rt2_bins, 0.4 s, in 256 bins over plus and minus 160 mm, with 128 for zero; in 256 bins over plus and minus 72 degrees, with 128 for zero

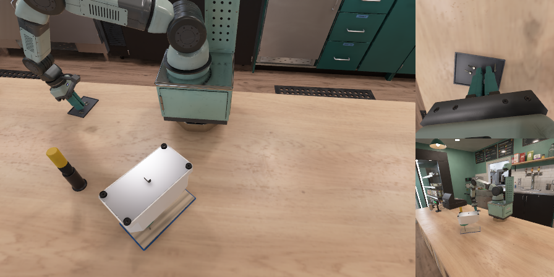R 14 -500 26, -3 25 -97, 99 11 0, 8. Camera 726 97 756, -62 -5 -78, -8 100 1

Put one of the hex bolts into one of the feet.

0 158 140 174 136 129 145 255
